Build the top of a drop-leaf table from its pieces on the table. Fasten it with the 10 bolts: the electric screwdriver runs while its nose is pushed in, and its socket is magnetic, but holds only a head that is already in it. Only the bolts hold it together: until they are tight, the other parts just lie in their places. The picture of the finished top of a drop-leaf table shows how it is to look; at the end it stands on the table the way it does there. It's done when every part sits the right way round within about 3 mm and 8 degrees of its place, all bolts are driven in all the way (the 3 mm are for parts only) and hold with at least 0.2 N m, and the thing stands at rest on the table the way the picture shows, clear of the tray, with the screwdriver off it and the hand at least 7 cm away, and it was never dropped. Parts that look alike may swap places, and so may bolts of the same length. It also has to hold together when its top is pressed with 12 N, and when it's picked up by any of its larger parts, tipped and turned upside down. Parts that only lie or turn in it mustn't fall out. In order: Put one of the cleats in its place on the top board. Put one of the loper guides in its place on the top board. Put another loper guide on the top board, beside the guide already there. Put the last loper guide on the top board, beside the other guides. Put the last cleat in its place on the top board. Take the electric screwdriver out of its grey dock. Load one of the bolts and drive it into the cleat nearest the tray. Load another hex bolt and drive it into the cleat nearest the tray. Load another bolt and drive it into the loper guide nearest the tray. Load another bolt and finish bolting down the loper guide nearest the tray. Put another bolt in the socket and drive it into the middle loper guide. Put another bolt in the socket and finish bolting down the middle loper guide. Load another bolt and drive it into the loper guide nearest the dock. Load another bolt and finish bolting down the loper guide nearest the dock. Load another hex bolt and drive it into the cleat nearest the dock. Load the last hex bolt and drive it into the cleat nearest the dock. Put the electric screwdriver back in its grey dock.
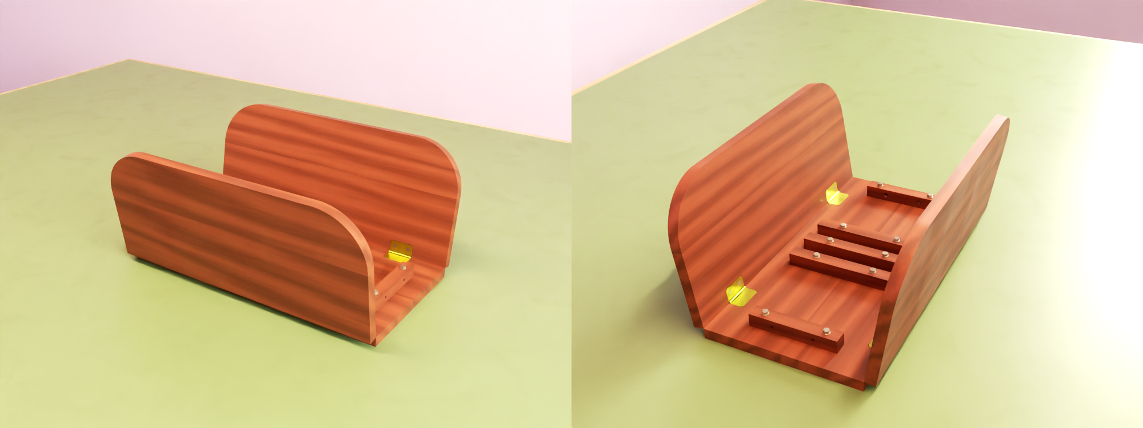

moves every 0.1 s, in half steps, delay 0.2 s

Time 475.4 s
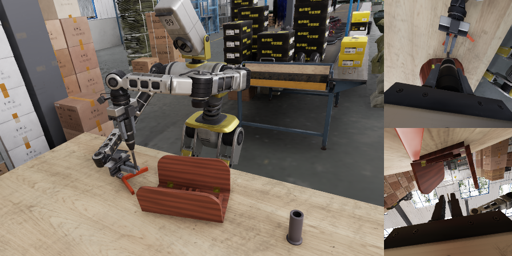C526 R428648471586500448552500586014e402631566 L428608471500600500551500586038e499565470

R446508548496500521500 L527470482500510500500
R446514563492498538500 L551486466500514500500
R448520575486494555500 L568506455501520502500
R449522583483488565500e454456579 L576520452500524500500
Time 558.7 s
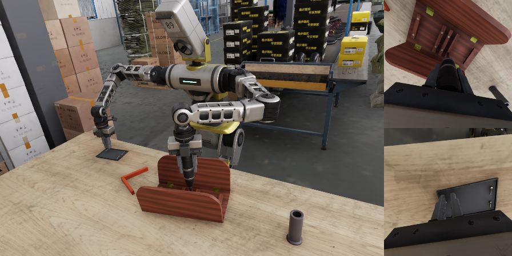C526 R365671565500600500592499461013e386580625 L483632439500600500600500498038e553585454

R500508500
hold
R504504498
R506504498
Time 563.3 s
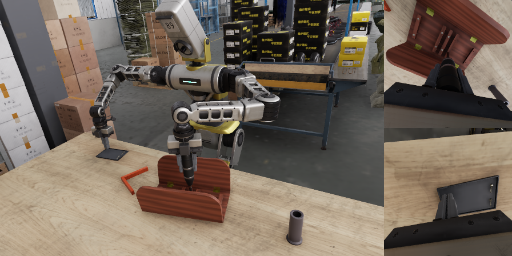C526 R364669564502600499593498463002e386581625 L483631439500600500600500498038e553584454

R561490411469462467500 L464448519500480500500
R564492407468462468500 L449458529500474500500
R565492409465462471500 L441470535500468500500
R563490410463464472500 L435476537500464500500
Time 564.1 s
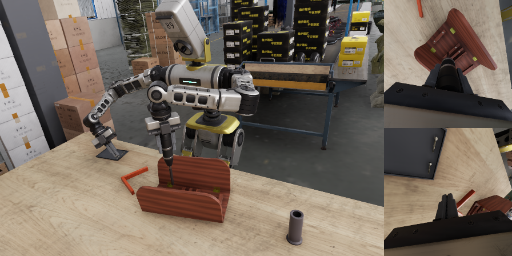C526 R391663526552579469585455527002e383601612 L464615450500600500594500534038e536577454

R558484410451476479500 L436476539500464500500
R559484411449478480500 L435476537500464500500
R559484411447480481500 L433476538498466501500
R558486414448484482500 L436476539498466501500
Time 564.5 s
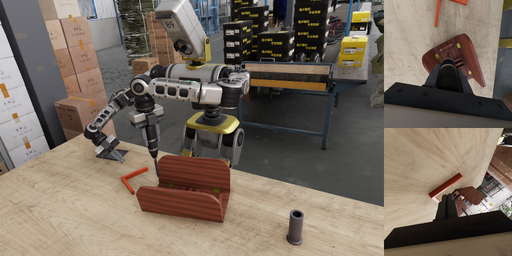C526 R404659506572555457568457560002e385615599 L450610459500600501581499558038e522571457

R558486414446488483500 L436476539501464502500
R556484415444490484500 L439482536501466502500
R554484415446492483500 L443490534500468500500
R547486429454496486500 L461504522498478501500
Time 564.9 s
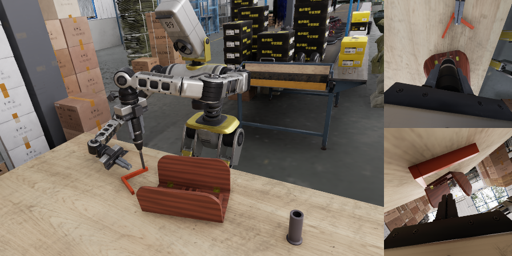C526 R419655485584520450554482582002e396631579 L434605468500600501560500580038e504567466

R535490449467500492500 L483520511
R518494471481500497500 L497518503500498500500
R506498489493500499500
L500498500
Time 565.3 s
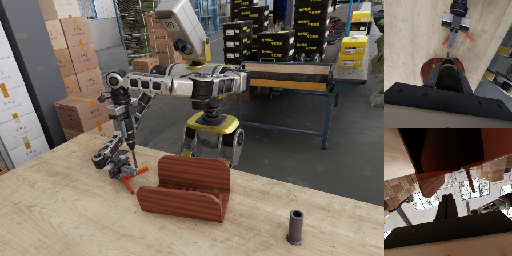C526 R426653473586501449551499586002e404636568 L428608471500600500552500585038e499567470

hold
hold
hold
hold
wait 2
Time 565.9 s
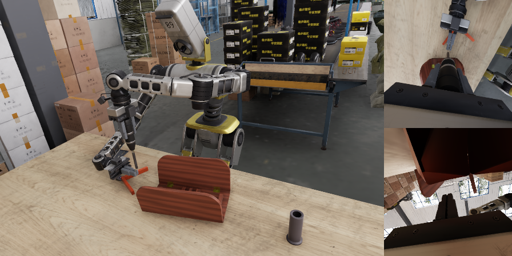C526 R426653473586500448552500586002e405636566 L428608471500600500552500586038e499568470

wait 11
R500500500500500500509
R504498498
R510494494
R516492491
R514492492
R507492495
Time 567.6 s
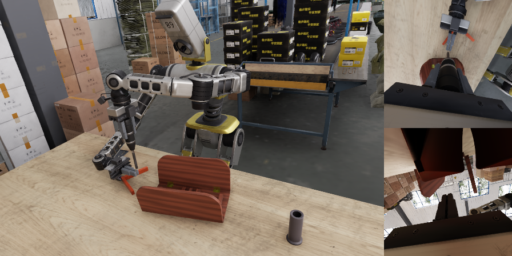C526 R427653472586500448552500586002e405636566 L428608471500600500552500586038e499568470

R501490497
R500488500
R500490500
R498486501
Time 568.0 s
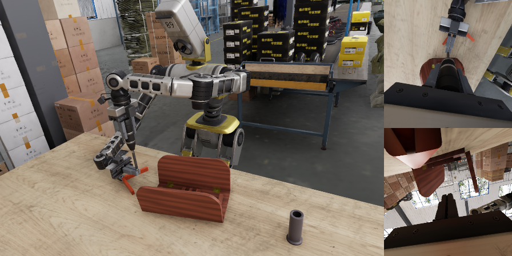C526 R429651471586500448552500586002e405636566 L428608471500600500552500586038e499568470

R497476499 L500498500501500502500
R497474499
hold
hold
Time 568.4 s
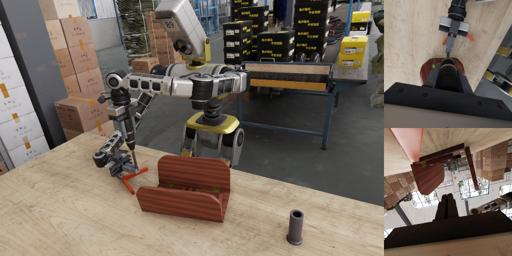C526 R429648471586501449551500586002e404635567 L428608471499600500552500586038e499567470

hold
R500498500
R502508499
R502508499
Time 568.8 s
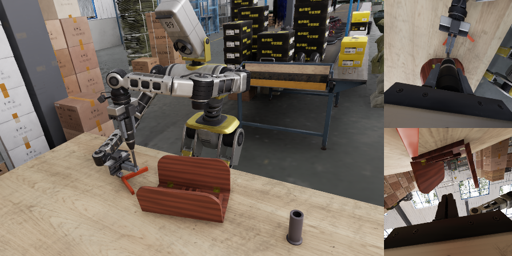C526 R428647471586501448552500586003e404635567 L428607471499600500552501586038e499567470

hold
L501502502
R501500502
hold
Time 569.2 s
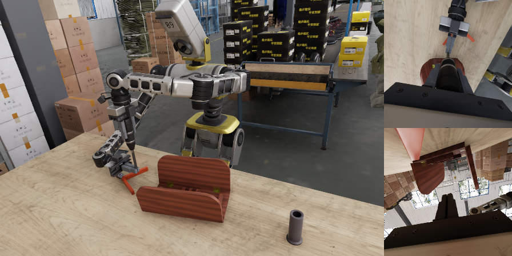C526 R429648470586500449551500586002e404635566 L428608471499600500552500586038e499567470

R500500500
hold
hold
hold
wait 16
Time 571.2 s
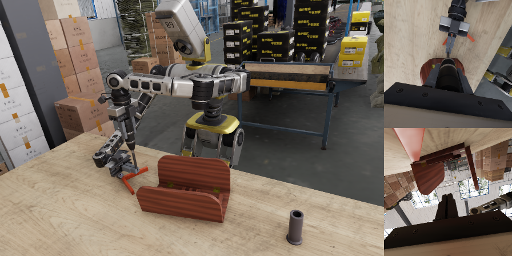C526 R429648471586500449551500586002e404636566 L428608471499600500552500586038e499567469

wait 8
R500500500500500500515
R500500500500500500512
hold
hold
hold
hold
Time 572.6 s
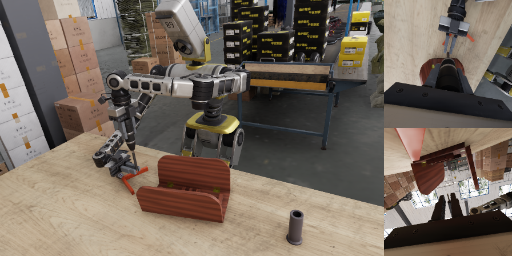C526 R429648470586500448552500586014e404635566 L428608471499600500552500586038e499568469

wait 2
R490500506 L500486500
R469500519 L500466500
R453502538496500510500 L516460498500490500500
R447508556492498527500 L544472491500474500500
R452516567486496546500 L570494480500458500500e569494457
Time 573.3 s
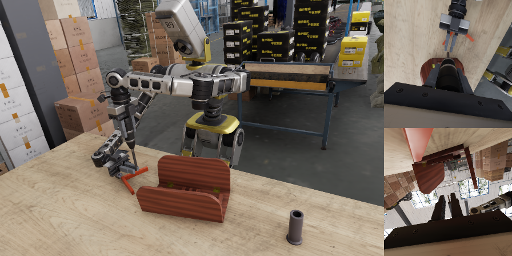C526 R426649472586500449551500586014e403635567 L428605471499600500552500586038e499566470

R458522573482492563500 L585512476500448500500
R462526578481486570500 L592522476500442500500
R463526580481480570500 L592524476500442500500
R461526580483474570500 L592526476502442499500
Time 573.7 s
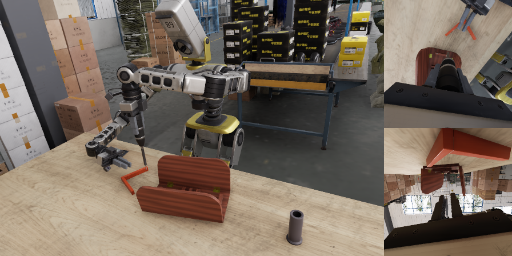C526 R415652486583524450545525586014e395631581 L442604467499600500525500597038e512565462

R460524583487470568500 L592526478502442499500
R458524584489466565500 L594526477500442500500
R458522584491462564500 L594526477500442500500
R458522584495458562500 L592526478502442499500
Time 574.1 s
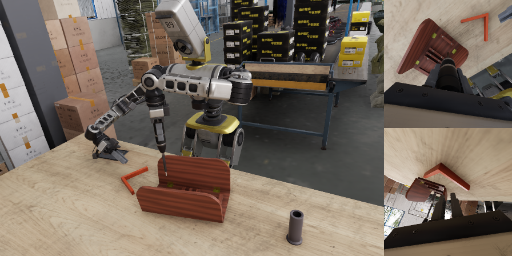C526 R406657504569559458508551586014e388621596 L462610462498600500481500598038e533569455

R458522584498456559500 L592524476500442500500
R459522586502452558500 L573528479500454500500
R457520584507450555500 L542534487500474500500
R454518583512448551500 L517528495501488497500
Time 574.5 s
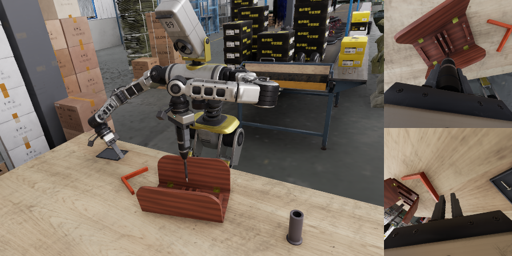C526 R397662523545585473458547577014e385610608 L483616457498600499441500580038e555573454

R456516583515448548500 L506512498
R463512573515454542500
R474506554514466529500
R485504532511480517500
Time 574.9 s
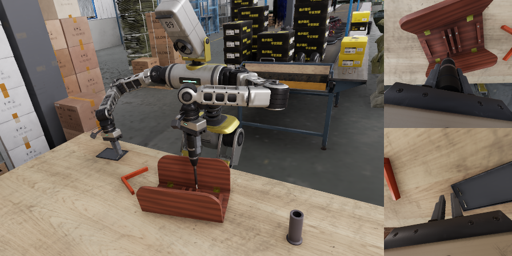C526 R388666541514599492418516554014e384598616 L489622455499600499431500572038e561576455

R493502514505492507500
hold
R500500500500500500500
hold
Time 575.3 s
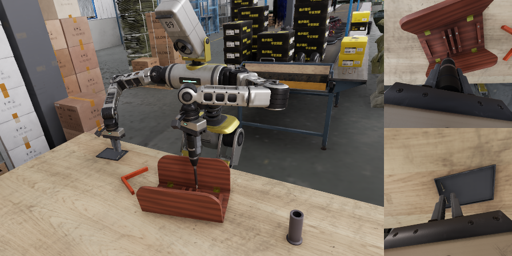C526 R384667549500600500408500539014e384594619 L489622455499600499431500572038e561576455

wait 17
L498504496
L494514491
L494518491
L496514495
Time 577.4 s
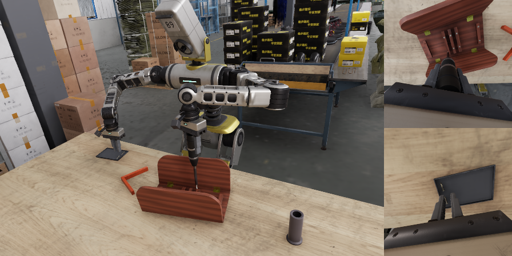C526 R384667549500600500408500539014e384594619 L488622455499600499431500572038e561576455

L499506498
hold
L500498500
L500498500
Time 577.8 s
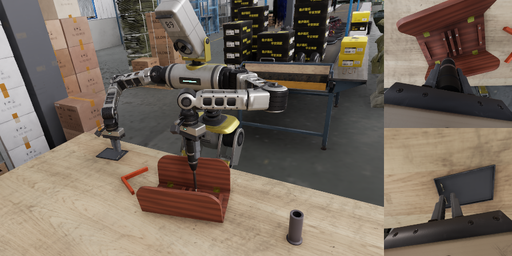C526 R384667549500600500408500539014e384594619 L488625454499600499431500572038e560577455

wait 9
L500498500
L500502500e503494501
L500504500
L500502500
L500504500
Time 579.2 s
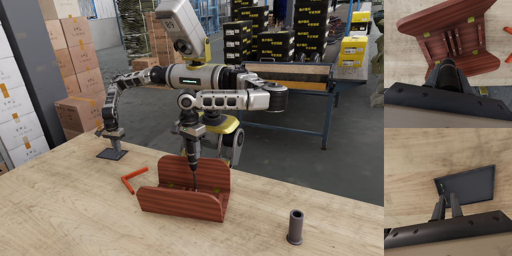C526 R384668549500600500408500539014e384595619 L488626454499600499431500572038e560577455

L500508500
L500512500
L500496500
hold
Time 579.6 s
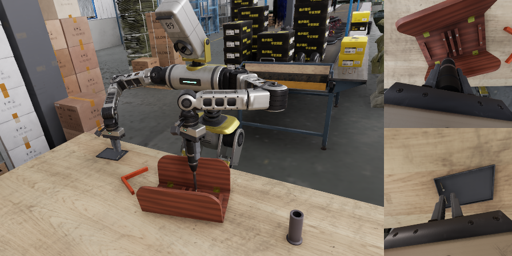C526 R384667549500600500408500539014e384595619 L487627454499600499431500572038e560577455

L500500500
hold
hold
hold
